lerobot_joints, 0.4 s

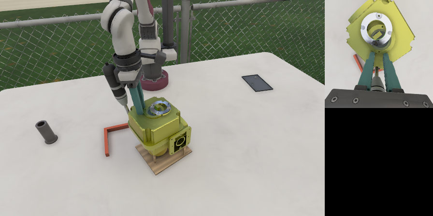R joints 16 32 80 -18 79 70, 445 -109 208, 3 8 -100, 93 -37 0, 19. Camera 866 -125 561, -74 15 -65, 22 97 -4
{"j1.pos": 16.2, "j2.pos": 32.1, "j3.pos": 80.3, "j4.pos": -17.5, "j5.pos": 79.3, "j6.pos": 70.4, "grip.pos": 24}

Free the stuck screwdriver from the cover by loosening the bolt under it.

{"j1.pos": 19.1, "j2.pos": 32.6, "j3.pos": 82.3, "j4.pos": -9.3, "j5.pos": 77.6, "j6.pos": 64.7, "grip.pos": 22}
